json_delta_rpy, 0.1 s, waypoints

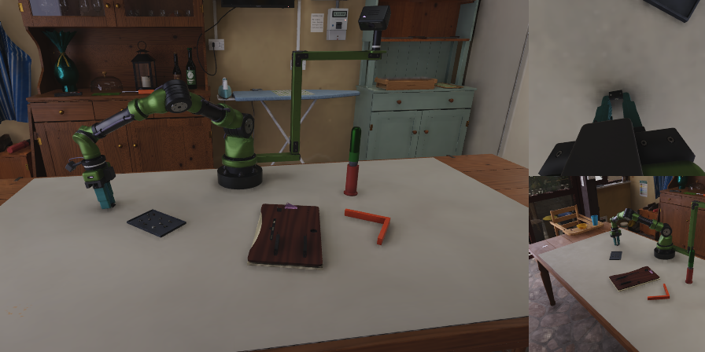R 156 -440 14, 2 13 -99, 99 -15 0, 23. Camera 1257 -93 507, -92 14 -36, 15 99 0

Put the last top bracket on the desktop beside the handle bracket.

{"arm": {"position": {"x": 0.1, "y": 1.0, "z": 8.0}, "rotation": {"roll": 0.0, "pitch": 0.2, "yaw": 0.0}, "grip": 0.22}}
